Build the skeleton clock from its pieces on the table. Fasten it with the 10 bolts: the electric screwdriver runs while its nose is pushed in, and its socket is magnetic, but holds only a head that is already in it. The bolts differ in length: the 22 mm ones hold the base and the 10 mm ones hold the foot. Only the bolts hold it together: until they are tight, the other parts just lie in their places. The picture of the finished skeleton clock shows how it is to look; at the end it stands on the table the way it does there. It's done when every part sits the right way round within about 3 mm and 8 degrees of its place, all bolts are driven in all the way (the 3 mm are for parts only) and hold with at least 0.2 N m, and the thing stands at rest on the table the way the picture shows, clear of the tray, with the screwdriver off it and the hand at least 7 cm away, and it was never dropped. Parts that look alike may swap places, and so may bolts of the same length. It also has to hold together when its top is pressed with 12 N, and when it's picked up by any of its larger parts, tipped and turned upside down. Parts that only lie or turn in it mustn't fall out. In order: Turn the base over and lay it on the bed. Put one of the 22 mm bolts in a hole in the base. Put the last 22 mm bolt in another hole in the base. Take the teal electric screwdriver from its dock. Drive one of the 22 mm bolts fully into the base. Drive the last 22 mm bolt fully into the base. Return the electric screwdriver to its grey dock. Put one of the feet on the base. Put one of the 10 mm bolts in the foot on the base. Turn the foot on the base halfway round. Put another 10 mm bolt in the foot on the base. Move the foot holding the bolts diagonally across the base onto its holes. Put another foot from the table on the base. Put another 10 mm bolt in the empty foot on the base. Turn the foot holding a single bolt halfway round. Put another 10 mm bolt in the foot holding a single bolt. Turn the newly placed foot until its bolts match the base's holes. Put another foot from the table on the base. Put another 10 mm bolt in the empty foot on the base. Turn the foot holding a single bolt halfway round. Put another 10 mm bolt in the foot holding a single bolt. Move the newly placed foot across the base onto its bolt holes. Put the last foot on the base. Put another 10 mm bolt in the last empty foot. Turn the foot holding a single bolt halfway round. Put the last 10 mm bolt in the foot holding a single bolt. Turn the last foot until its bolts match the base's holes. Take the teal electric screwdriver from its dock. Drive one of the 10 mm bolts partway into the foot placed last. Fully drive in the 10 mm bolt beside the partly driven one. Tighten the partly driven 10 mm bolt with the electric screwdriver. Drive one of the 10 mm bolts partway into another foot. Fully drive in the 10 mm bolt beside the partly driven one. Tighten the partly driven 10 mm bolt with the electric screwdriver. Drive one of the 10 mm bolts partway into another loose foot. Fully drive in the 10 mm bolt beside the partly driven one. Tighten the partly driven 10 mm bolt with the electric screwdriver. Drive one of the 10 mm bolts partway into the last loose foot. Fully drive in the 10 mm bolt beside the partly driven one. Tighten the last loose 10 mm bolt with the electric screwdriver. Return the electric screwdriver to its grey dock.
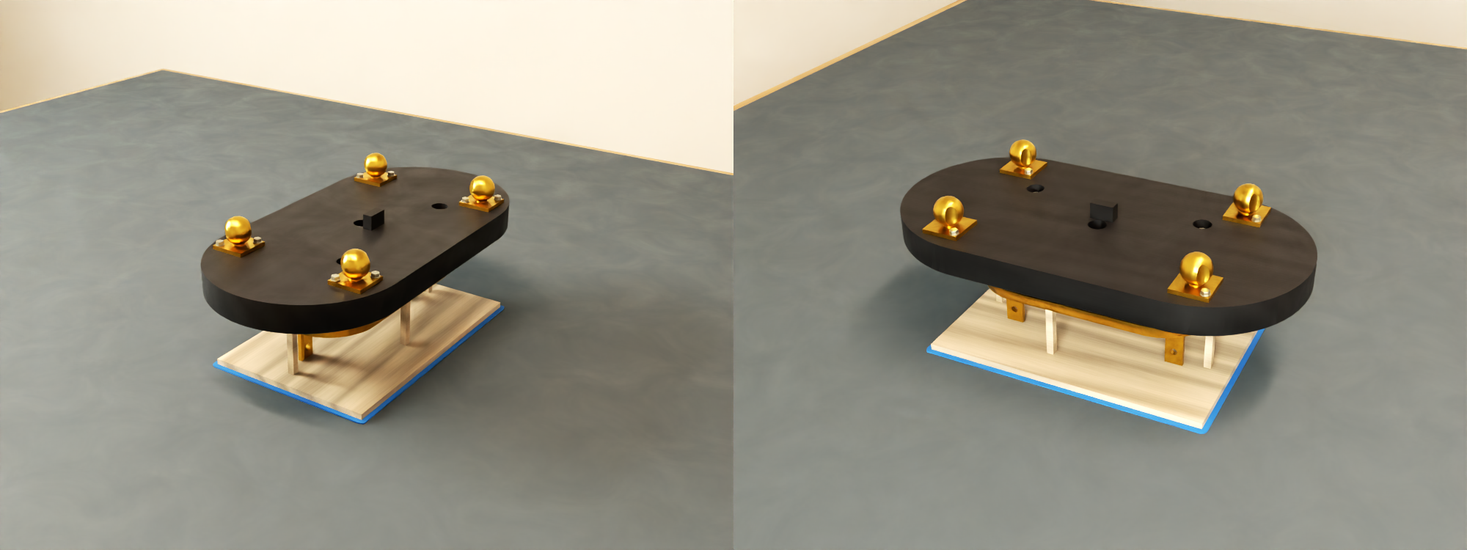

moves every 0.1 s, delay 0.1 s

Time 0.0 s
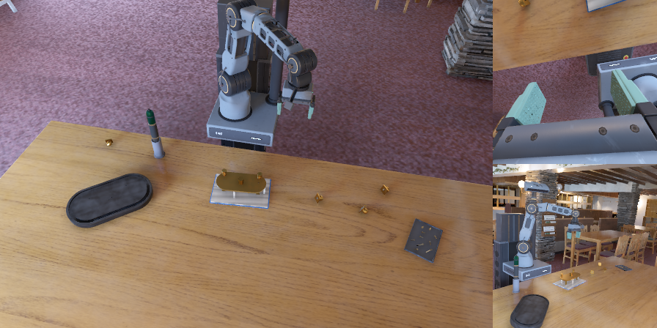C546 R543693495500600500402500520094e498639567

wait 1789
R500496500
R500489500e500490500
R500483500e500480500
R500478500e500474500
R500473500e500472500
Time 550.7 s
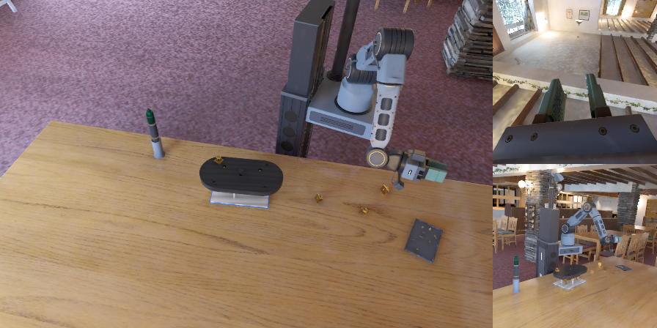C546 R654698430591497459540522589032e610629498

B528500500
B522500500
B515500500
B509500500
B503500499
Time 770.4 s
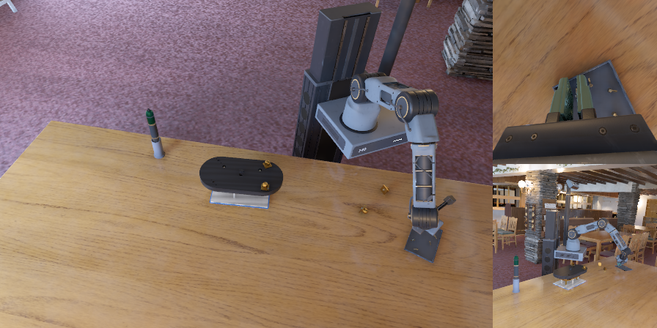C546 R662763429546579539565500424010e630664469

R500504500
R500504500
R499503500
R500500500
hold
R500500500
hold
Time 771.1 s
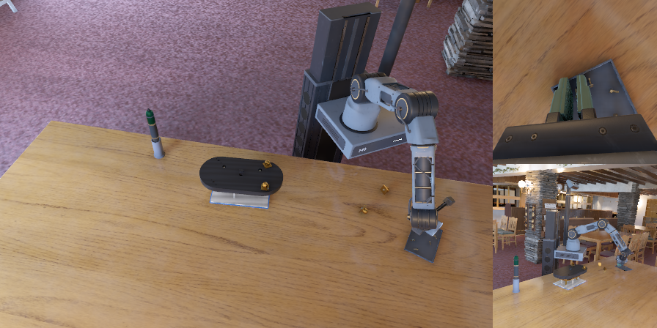C546 R662765430546579540565500424010e630665469

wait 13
R500500500500500500497
hold
R500500500500500500507
hold
hold
R500500500500500500497
hold
hold
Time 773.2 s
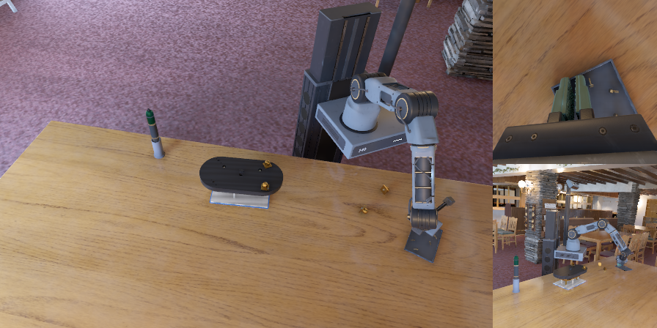C546 R662765430546579540565500424007e630665469

R500500500500500500507
hold
hold
hold
hold
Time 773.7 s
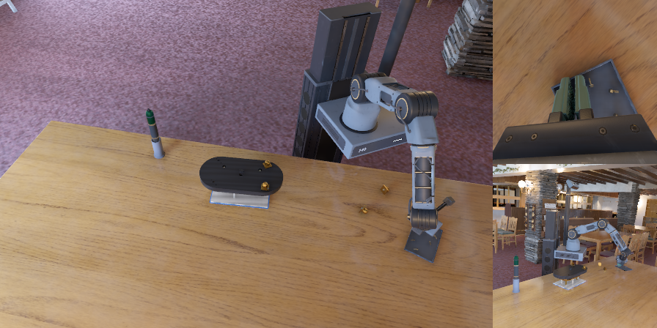C546 R662765430546579539565500424006e630665469

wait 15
R500500500500500500490
R500497500
R500494500
R498488499501502500500
R495483498502505501500
R487483495504514503500
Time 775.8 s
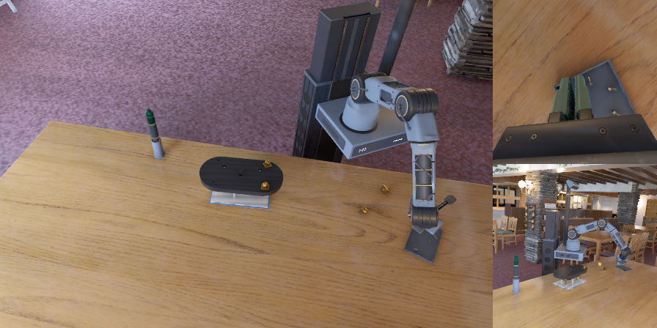C546 R661761429547579539563501422006e630663469

R478487491506524504500
R471489489508530504500
R469490489509531504500
R469490490510531504500
R468490491510531503500
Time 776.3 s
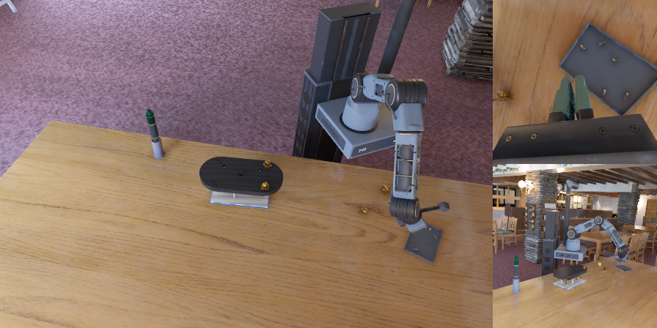C546 R647754424557578524517517403006e621656473

R467491493510531502500
R467490494511531502500
R466490494511531501500
R466489495511531500500
R466489497511532499500
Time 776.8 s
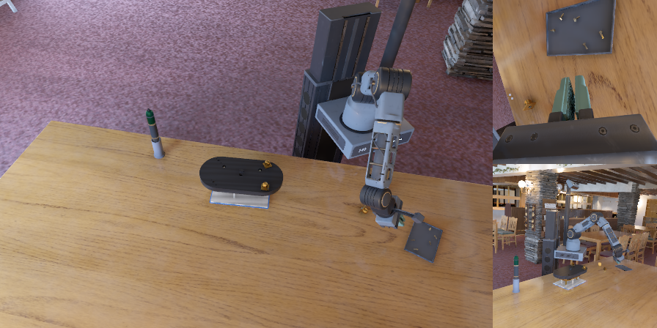C546 R629748420563577503460536416006e609650477

R466490498511531499500
R465490499511531498500
R465490501512531497500
R465491502511531496500
R465491503511531495500
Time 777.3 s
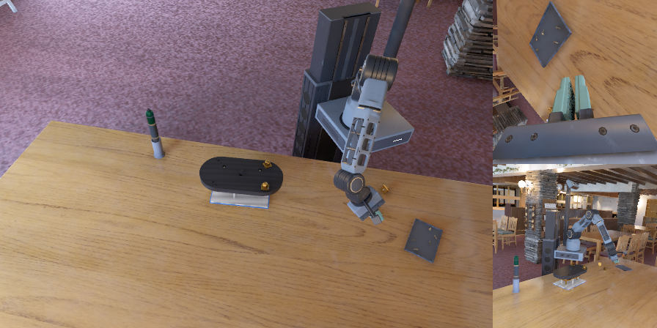C546 R609742420562576481423553463006e600645485

R465492505511531495500
R465492506511531494500
R464493508510531493500
R464493509509530493500
R468494510509528493500
